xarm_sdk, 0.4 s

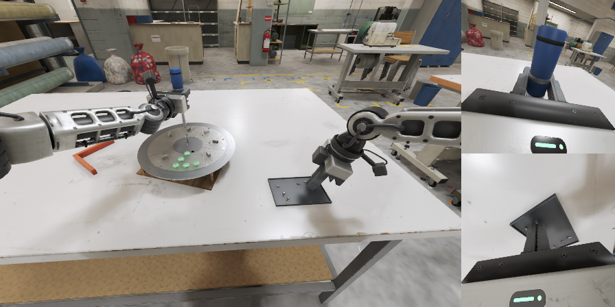R 456 -256 17, 10 25 -96, -93 37 0, 2. L 759 117 181, 97 -26 0, -26 -97 0, 34. Base. Head -4 38. Camera 125 -6 398, 79 -6 -62, -7 -100 0
right.set_servo_cartesian([455.7, -256.1, 17.3, 180.0, 15.7, -111.8])
right.set_gripper_position(13)
left.set_servo_cartesian([759.2, 117.2, 181.3, 69.3, -89.7, 95.7])
left.set_gripper_position(260)
base.move(0.0, 0.0, 0.0)
head.move(-4.1, 38.1)

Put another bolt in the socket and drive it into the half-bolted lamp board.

right.set_servo_cartesian([455.7, -256.1, 18.8, 180.0, 15.7, -110.8])
right.set_gripper_position(0)
left.set_servo_cartesian([759.2, 117.2, 174.8, 135.8, -89.5, 29.2])
left.set_gripper_position(0)
